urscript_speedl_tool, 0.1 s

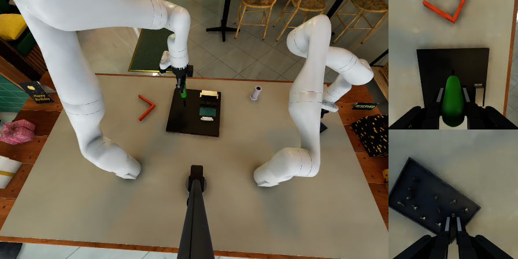R 664 775 491, 0 100 0, -91 0 41, 9. L -57 593 532, 2 100 0, 14 0 99, 32. Camera 805, 0 89 45, 100 0 0

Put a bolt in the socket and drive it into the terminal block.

speedl(in_tool([-0.004, -0.004, 0.012, 0.00, 0.00, 0.00]), a=5) # right
rq_move(226) # right
speedl(in_tool([0.000, 0.000, 0.000, 0.00, 0.00, 0.00]), a=5) # left
rq_move(190) # left
